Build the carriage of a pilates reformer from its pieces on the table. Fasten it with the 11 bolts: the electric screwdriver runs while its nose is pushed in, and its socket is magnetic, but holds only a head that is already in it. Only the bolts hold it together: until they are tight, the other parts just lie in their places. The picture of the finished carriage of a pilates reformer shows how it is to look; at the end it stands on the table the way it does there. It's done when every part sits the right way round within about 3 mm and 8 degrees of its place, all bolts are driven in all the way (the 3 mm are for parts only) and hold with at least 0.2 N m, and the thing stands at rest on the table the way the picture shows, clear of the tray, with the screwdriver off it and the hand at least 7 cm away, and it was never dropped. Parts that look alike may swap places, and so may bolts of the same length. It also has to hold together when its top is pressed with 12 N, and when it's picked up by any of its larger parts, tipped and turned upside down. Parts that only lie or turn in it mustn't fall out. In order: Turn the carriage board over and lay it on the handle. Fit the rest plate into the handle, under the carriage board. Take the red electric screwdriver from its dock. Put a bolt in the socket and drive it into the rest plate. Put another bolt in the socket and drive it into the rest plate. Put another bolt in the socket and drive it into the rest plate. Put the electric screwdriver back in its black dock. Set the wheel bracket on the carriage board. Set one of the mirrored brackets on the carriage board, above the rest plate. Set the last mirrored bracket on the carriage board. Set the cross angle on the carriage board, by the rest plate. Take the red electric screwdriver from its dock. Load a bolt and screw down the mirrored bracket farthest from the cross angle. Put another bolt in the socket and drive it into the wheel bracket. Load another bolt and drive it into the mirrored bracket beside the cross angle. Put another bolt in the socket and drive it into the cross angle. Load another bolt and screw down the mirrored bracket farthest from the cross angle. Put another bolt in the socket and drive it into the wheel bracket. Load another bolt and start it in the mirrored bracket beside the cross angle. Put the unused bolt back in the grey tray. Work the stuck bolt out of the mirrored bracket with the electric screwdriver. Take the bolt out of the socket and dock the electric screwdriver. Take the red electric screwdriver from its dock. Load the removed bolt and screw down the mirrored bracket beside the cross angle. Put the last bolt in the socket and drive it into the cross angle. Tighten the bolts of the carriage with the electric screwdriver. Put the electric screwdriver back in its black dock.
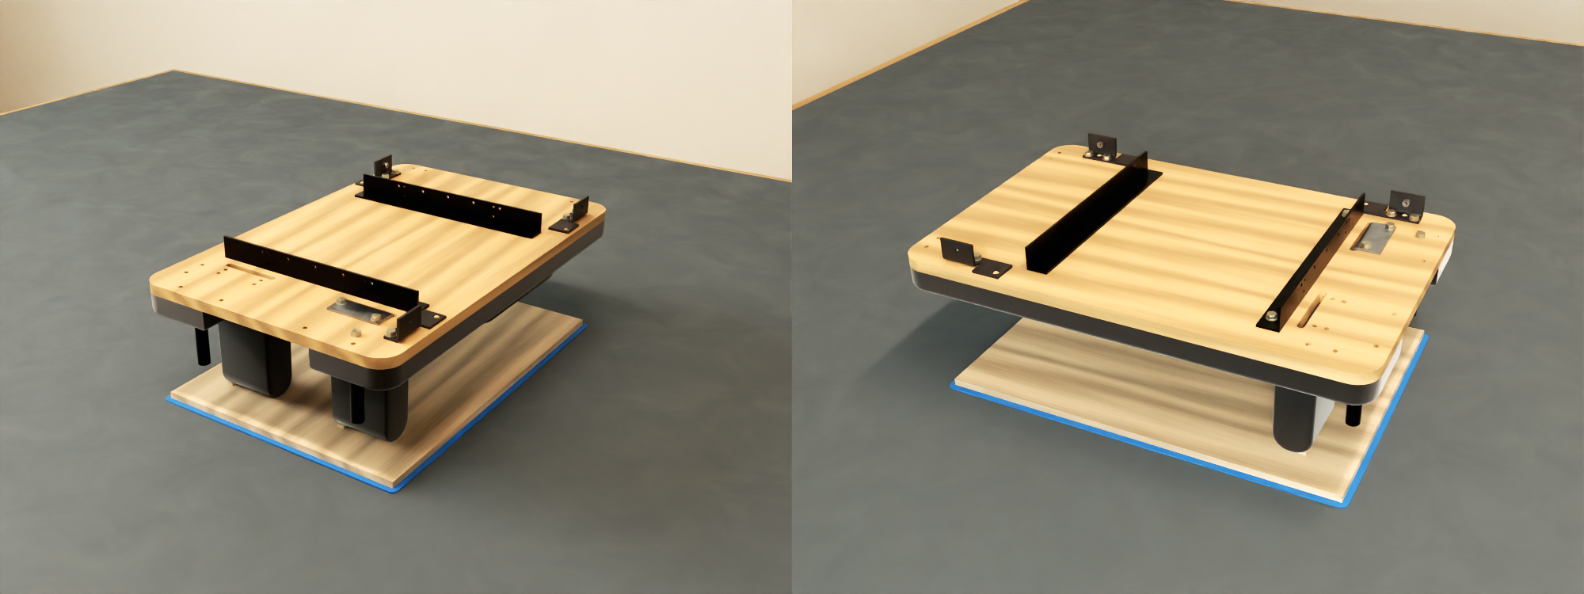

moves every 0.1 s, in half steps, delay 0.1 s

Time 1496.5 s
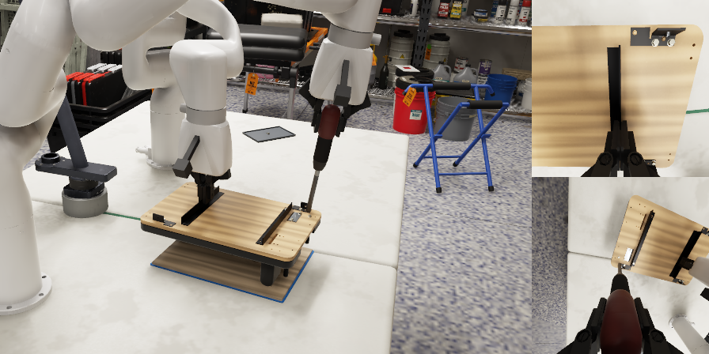C524 R532582497488599507401487505034e440526457 L475623500500600500407500536001e448515591

hold
hold
hold
hold
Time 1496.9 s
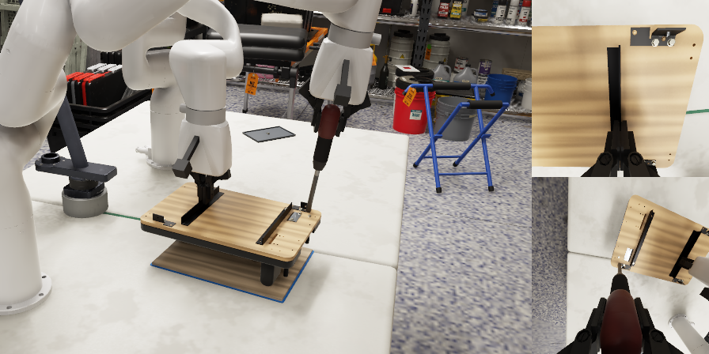C524 R532582498487599507401487505034e440527457 L475623500500600500407500536001e448515591

hold
hold
hold
hold
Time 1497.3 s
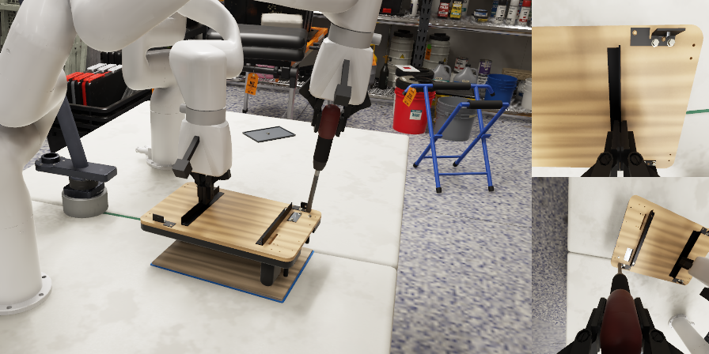C524 R532582498487599507401487505034e440527457 L475623500500600500407500536001e448515591

hold
hold
hold
hold
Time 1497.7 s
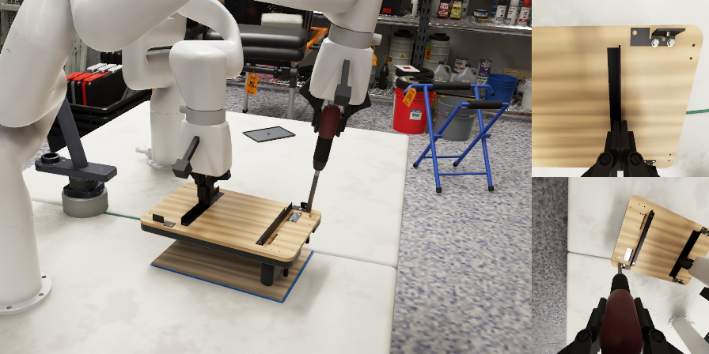C524 R532582498487599507401487505034e440527457 L475623500500600500407500536001e448515591

hold
R505500496
hold
hold
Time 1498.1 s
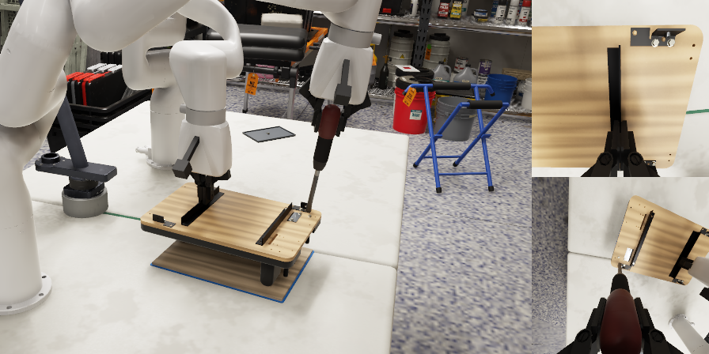C524 R532582498487599507401487505034e440527457 L475623501500600500407500536001e448515591

hold
hold
hold
R503500495499500502500
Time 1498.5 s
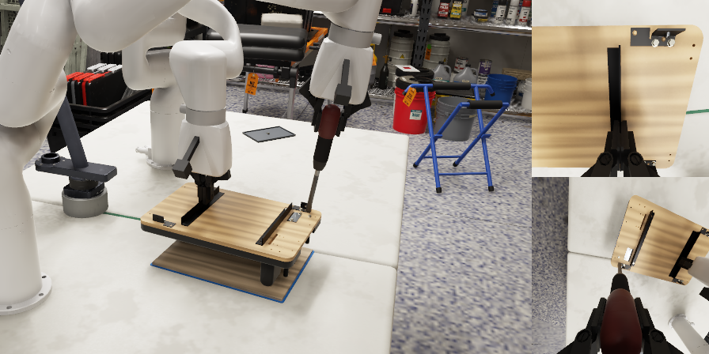C524 R532582498487599507401487505034e441527457 L475623500500600500407500536001e448515591

hold
hold
hold
hold
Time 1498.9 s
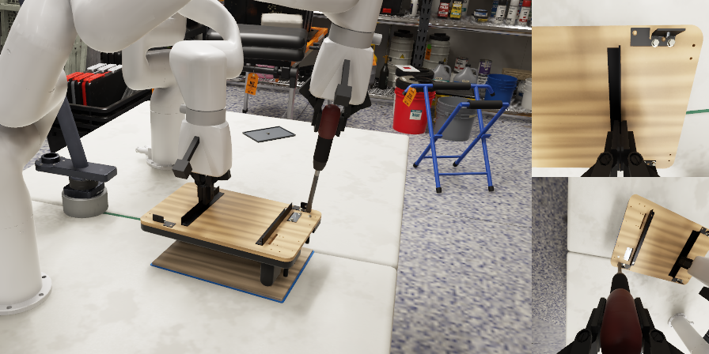C524 R532582498487599507401487505034e440527457 L475623500500600500407500536001e448515591

hold
hold
hold
hold
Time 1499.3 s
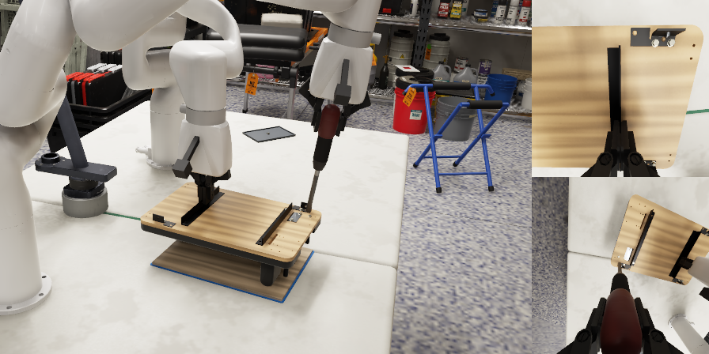C524 R532582498487599507401487505034e440527457 L475623500500600500407500536001e448515591

hold
hold
hold
hold
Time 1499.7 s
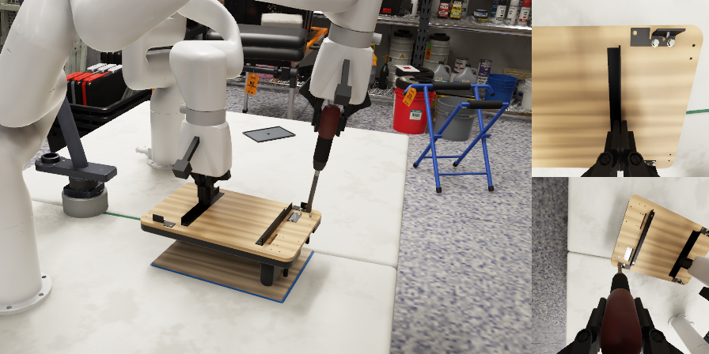C524 R532582498487599507401487505034e440527457 L475623500500600500407500536001e448515591

hold
hold
hold
hold
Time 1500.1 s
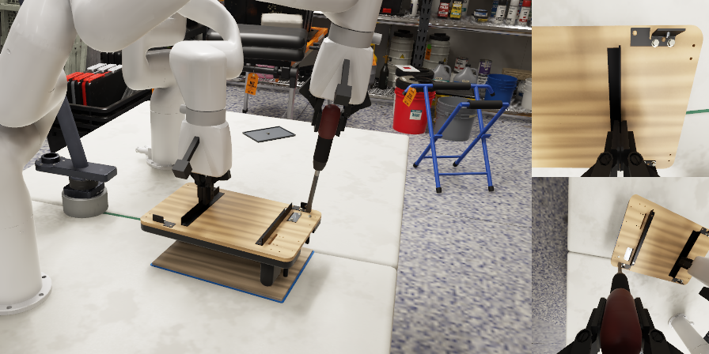C524 R532581498487599507401487505034e440527457 L475623501500600500407500536001e448515591

R504502493
hold
hold
hold
